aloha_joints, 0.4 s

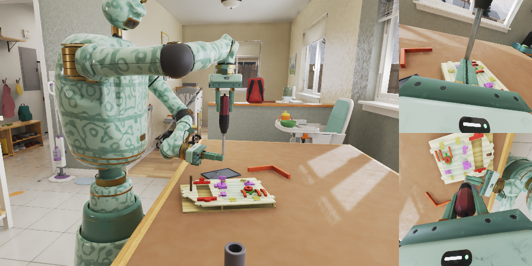R joints 96 17 -78 90 134 -128 13, 484 -50 306, 0 -2 -100, -96 -27 0, 34. L joints 50 10 -102 93 -15 -101 -46, 473 -46 120, 98 -18 -8, -18 -98 0, 2. Torso joints 338. Base. Camera 536 -992 410, -15 97 -20, 99 15 0
[0.868, 0.167, -1.787, 1.615, -0.264, -1.755, -0.804, 0.02, 1.674, 0.301, -1.367, 1.566, 2.347, -2.237, 0.220, 0.31, 0.338, 0.000, 0.000, 0.000]

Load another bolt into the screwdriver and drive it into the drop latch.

[0.868, 0.167, -1.787, 1.615, -0.270, -1.758, -0.802, 0.00, 1.669, 0.302, -1.366, 1.570, 2.340, -2.233, 0.220, 0.22, 0.338, 0.000, 0.000, 0.000]
